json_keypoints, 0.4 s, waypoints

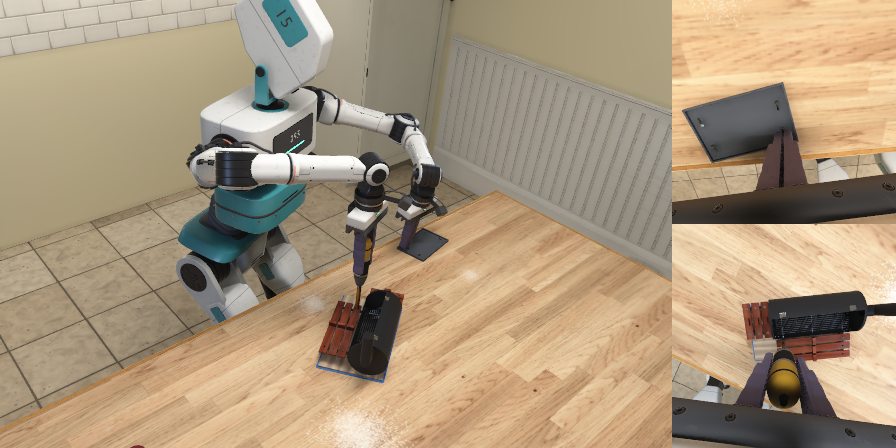R 466 -198 187, 0 -1 -100, 0 -100 1, 36. L 442 171 17, -16 4 -99, -30 -96 1, 2. Base. Camera 935 -1310 1094, -37 75 -55, 88 48 6
{"right": {"points": [465.3, -196.4, 306.5, 465.7, -169.7, 186.3, 465.7, -225.5, 186.8]}, "left": {"points": [461.3, 165.8, 135.5, 438.6, 160.7, 17.2, 445.1, 181.5, 17.1]}, "base": [0.0, 0.0, 0.000]}

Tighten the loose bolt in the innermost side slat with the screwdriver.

{"right": {"points": [465.2, -196.5, 303.4, 465.5, -174.3, 183.2, 466.0, -220.3, 183.5]}, "left": {"points": [461.4, 165.3, 134.0, 438.7, 161.8, 15.8, 444.5, 180.9, 15.8]}}
